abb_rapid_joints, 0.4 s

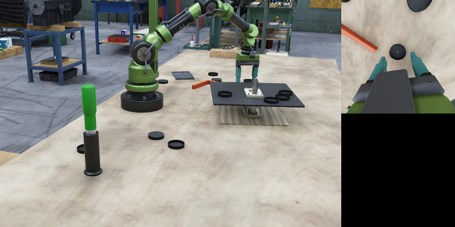R joints -33 51 25 73 -42 72 -79, 360 390 46, 0 0 -100, 87 49 -1, 68. Camera 563 -1418 504, -28 90 -33, 95 30 1
MoveAbsJ [-32.6,51.1,25.3,72.6,-42.0,72.0,-79.1], vmax, fine, tool0;
g_MoveTo 67.9;

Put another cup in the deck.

MoveAbsJ [-33.1,51.8,25.3,72.6,-42.0,71.2,-78.6], vmax, fine, tool0;
